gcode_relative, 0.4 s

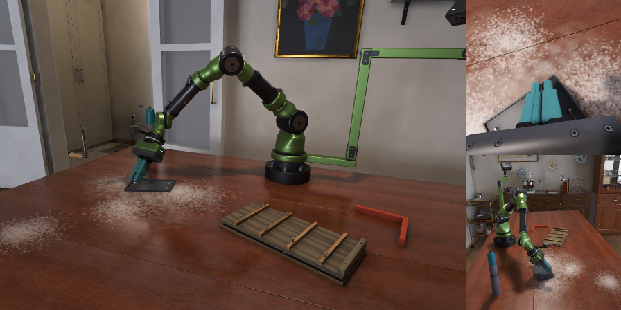R 315 -442 39, 62 -11 -78, -13 -99 3, 6. Camera 1030 119 371, -91 -30 -27, -32 95 3

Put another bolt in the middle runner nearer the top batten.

G91 G1 X13.2 Y75.3 Z29.1 A-4.8 B14.0 C5.3 S0.0
